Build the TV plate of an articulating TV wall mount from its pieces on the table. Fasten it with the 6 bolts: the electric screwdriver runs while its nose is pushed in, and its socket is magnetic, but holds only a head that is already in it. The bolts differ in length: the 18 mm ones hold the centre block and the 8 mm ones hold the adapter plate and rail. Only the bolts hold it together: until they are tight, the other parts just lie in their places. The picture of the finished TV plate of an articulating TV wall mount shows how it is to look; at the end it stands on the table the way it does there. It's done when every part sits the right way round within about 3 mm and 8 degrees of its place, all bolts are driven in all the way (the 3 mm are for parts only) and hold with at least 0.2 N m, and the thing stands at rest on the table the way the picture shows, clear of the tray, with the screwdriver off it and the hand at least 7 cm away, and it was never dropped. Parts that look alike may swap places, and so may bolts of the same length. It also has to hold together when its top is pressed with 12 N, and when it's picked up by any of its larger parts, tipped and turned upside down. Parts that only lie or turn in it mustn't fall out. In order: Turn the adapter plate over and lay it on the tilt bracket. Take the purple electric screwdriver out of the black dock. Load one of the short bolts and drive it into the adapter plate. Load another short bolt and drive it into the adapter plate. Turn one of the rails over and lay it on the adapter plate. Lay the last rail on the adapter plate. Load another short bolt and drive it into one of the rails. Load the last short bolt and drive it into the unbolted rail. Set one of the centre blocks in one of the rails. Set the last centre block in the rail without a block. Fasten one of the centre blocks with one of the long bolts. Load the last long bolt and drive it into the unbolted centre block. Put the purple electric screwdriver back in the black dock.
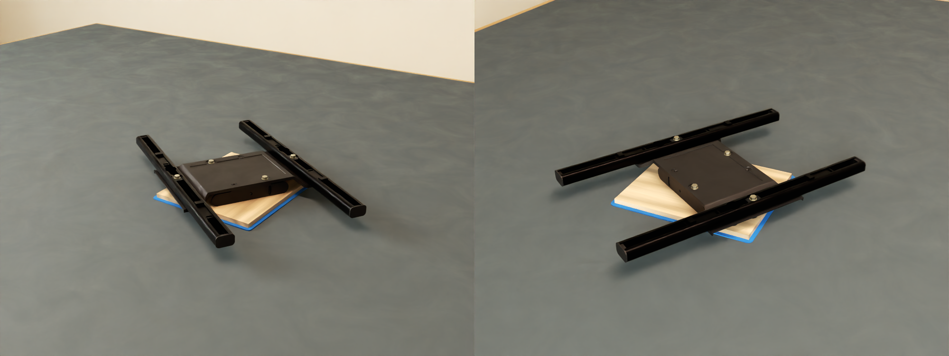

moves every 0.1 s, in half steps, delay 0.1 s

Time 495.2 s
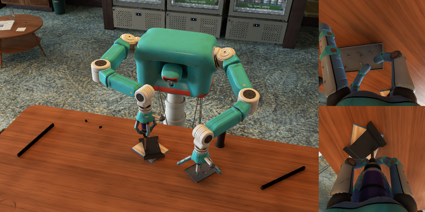C535 R490754551500600500405500470027t500482623i520500622m500522622r480500622e435698599 L551779512500600500470500405015t500514611i596500609m500486611r403500608e607713557

R501504502t499523486i464510473m497459467r539508467
Rt499523486i464510473m497459467r539508467
R501506502t499523486i464510473m497459467r540508467
Ri464510472m497459466r540508466
R501504502t499523486i464510473m497459467r540508467
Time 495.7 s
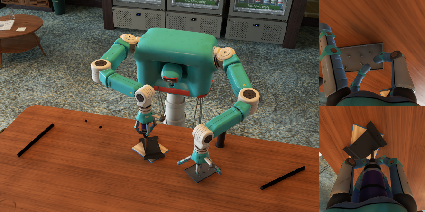C535 R490754551500600500405500470027t500482623i520500622m500522622r480500622e435699599 L551779512500600500470500405015t500514611i596500609m500486611r403500608e607713557

Rt499523486i464510473m497459467r539508467
Rt499523486i464510473m497459467r539508467
R501504502t499523486i464510473m497459467r540508467
Ri464510472m497459466r540508466
Rt499523486i464510473m497459467r540508467
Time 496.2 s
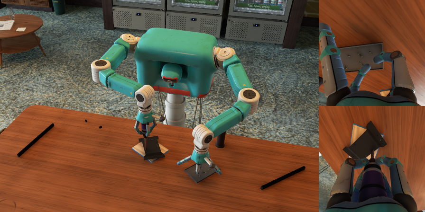C535 R490754551500600500405500470027t500482623i520500622m500522622r480500622e435699599 L551779512500600500470500405015t500514611i596500609m500486611r403500608e607713557

R501504502t499523486i464510473m497459467r539509467
R501506502i464510472m497459466r540508465
Ri464510472m497459466r539509467
Ri464510472m497459466r539509467
Ri464510472m497459466r539509467
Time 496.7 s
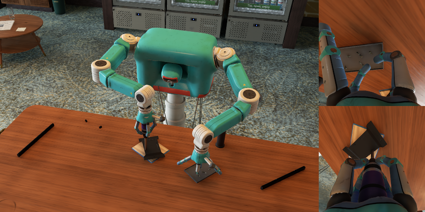C535 R490754551500600500405500470028t500482623i520500622m500522622r480500622e435699599 L551779512500600500470500405015t500514611i596500609m500486611r403500608e607713557

Ri464510472m497459466r539509467
Ri464510472m497459466r539509467
Rt499523486i464510473m497459467r539509467
Rt499523486i464510473m497459467r539509467
Rt499523486i464510473m497459467r539509467
Rt499523486i464510473m497459467r539509467
Rt499523486i464510473m497459467r539509467
Rt499523486i464510473m497459467r539509467
Rt499523486i464510473m497459467r539509467
Rt499523486i464510473m497459467r539509467
Rt499523486i464510473m497459467r539509467
Rt499523486i464510473m497459467r539509467e526642511
Rt499523486i464510473m497459467r539509467
Rt499523486i464510473m497458467r540508466
Rt499523486i464510473m497459467r539509467
R501502502i464510472m497459466r539509467
